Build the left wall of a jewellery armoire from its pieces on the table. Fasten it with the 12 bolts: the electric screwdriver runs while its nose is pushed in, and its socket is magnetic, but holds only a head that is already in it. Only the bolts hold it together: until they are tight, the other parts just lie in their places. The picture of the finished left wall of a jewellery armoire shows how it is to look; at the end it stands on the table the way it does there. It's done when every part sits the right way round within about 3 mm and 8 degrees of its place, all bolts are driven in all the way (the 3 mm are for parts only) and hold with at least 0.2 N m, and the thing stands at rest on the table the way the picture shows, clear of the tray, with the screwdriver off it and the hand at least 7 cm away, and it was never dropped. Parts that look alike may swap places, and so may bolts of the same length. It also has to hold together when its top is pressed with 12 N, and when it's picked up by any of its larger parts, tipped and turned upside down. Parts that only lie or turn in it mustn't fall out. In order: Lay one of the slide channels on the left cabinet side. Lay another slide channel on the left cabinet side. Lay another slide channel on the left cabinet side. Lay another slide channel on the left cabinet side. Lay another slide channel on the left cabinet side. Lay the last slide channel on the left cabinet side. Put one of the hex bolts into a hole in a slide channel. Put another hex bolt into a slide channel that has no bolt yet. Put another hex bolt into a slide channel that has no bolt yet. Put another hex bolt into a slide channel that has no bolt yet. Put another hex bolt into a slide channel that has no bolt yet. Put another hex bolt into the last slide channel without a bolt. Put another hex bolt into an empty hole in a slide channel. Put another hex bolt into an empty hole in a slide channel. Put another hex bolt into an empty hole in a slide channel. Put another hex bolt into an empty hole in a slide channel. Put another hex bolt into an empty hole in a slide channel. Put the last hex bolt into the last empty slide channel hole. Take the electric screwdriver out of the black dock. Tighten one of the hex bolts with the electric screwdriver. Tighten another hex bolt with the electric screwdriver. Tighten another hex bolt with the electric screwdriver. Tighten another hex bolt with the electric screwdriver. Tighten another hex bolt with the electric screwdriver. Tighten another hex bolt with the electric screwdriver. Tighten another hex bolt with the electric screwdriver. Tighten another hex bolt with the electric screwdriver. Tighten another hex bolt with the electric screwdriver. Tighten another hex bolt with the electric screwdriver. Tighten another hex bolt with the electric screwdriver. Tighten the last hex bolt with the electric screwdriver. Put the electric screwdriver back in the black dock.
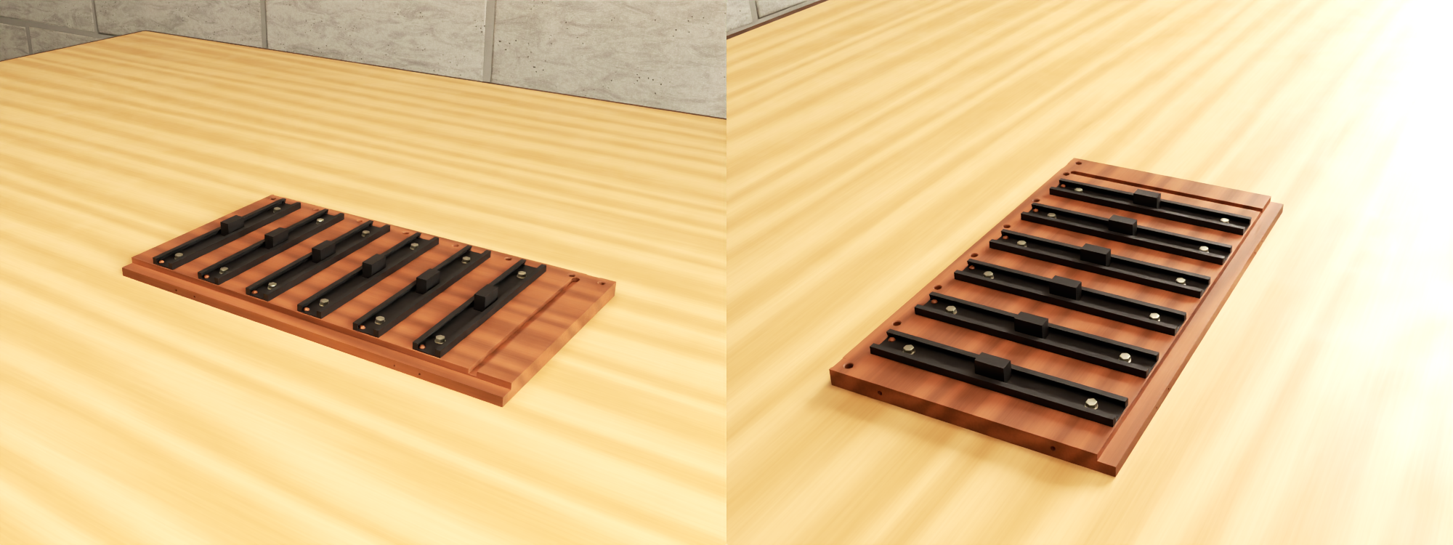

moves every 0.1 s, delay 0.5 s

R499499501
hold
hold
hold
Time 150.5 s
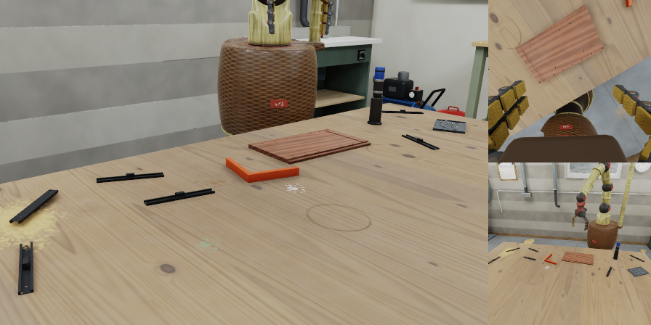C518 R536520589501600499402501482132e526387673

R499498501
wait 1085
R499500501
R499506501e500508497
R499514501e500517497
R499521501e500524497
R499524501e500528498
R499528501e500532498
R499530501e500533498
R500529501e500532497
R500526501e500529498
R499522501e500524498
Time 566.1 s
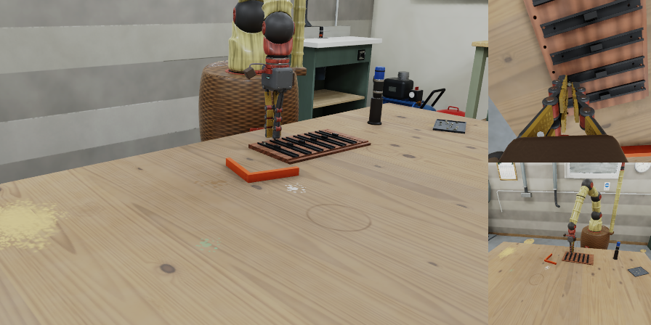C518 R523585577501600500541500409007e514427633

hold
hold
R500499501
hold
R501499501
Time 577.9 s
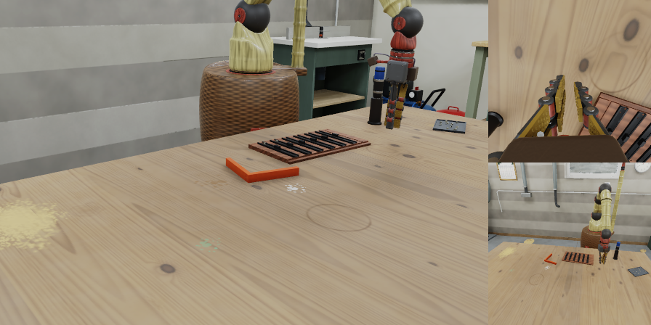C518 R612580596499600506443505418015e561436643

R535499536502516499500
R534498536502516499500
R535497536501516499500
R534498537501516499500
R533499537501515499500
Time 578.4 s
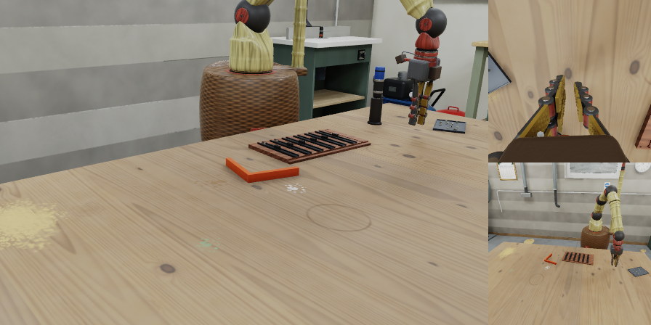C518 R634581611501600508421506439015e571439651

R532498537501515498500
R532498538502515498500
R530498538502515498500
R527500535501514499500
R522502530501512499500
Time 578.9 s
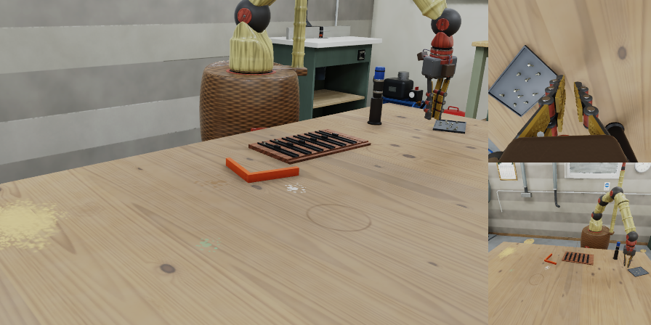C518 R652581631504599509407507465015e580442660

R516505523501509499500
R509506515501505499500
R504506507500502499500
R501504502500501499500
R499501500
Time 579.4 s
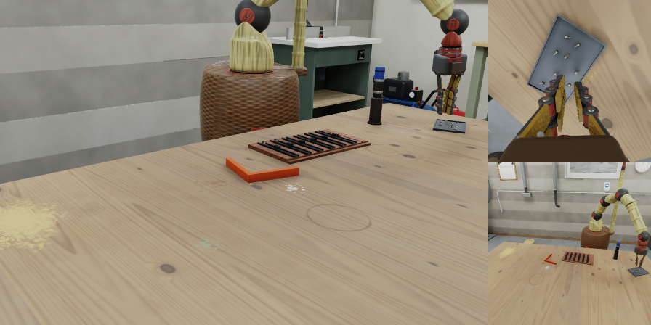C518 R668582651508599509401509491015e587445669

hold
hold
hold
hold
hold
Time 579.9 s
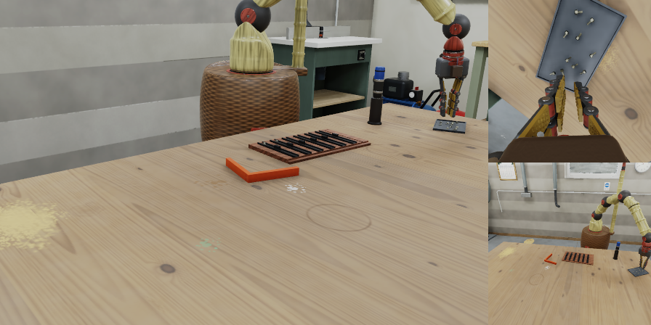C518 R672585656509599510400509499015e589448671

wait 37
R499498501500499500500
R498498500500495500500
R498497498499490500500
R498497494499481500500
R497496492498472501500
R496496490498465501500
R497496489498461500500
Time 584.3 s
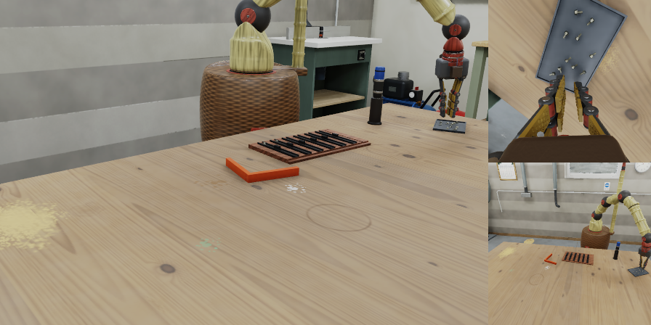C518 R672585656509599510400509497015e589448671

R496496488497460500500
R496495488497460500500
R496496489497459500500
R497497488497459499500
R497496488497459498500
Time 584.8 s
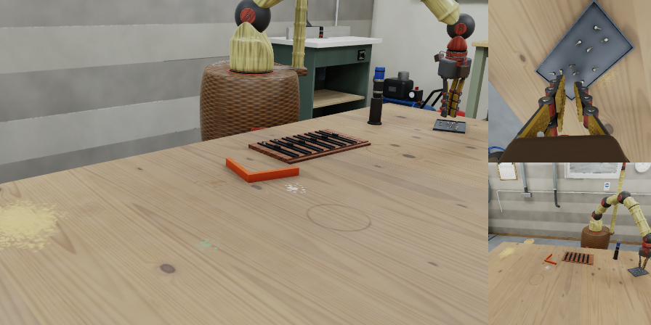C518 R672584652504599510413508452015e591450668

R496495488498460498500
R495495488498460498500
R496496488498460498500
R497498489498462498500
R498500491499466498500
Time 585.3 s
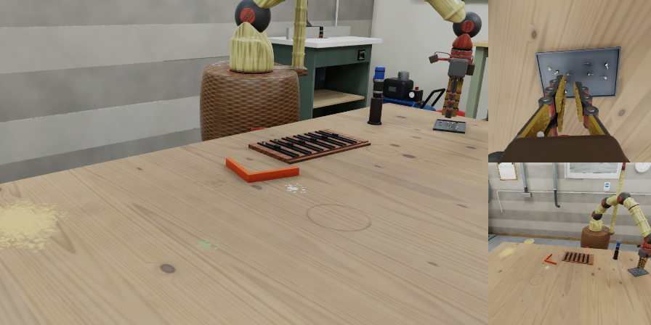C518 R671583645499600505470505405015e591451667

R498503494499474499500
R498505496499483499500
R498505498500492499500
R498504500
hold
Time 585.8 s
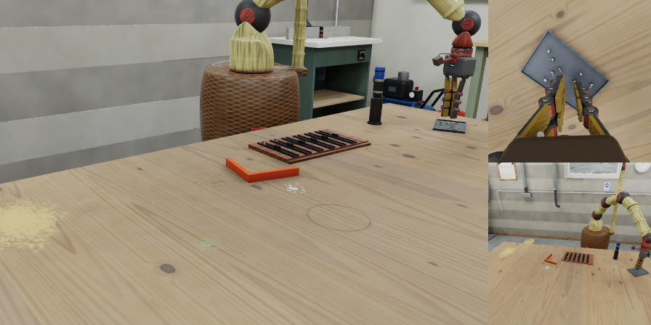C518 R670583639500600502540501409015e589450666

hold
hold
hold
hold
hold
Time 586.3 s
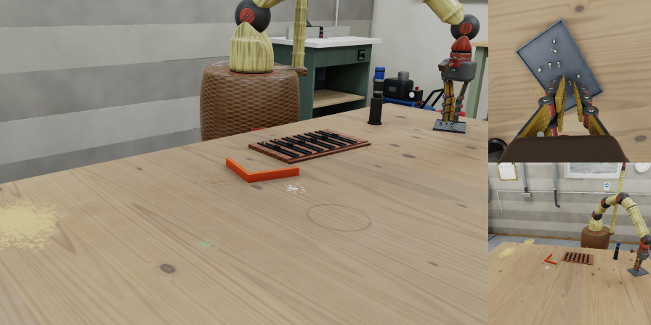C518 R670586637501600502559501419015e590451665

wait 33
R499498501500500500496
R499500500
R498503500
R498506500499499500506
R498507499
R499506500
R498504500
R499501501
